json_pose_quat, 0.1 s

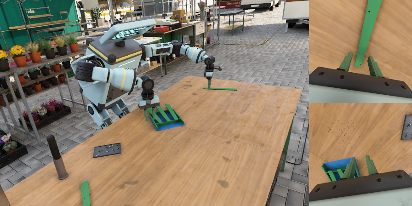R 512 -240 882, 0 0 -100, -62 -79 0, 31. L 517 579 794, 0 0 -100, 28 -96 0, 46. Base. Camera 1230 -1109 1484, -56 72 -41, 81 58 -9
{"right": {"position": [0.512, -0.240, 0.882], "rotation": [0.000, 0.946, -0.325, 0.001], "gripper": 0.031}, "left": {"position": [0.517, 0.579, 0.794], "rotation": [0.001, 0.990, 0.143, 0.000], "gripper": 0.046}, "base": [0.000, 0.000, 0.000]}

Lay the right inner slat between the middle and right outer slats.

{"left": {"position": [0.518, 0.578, 0.791], "rotation": [0.001, 0.990, 0.141, 0.000]}}
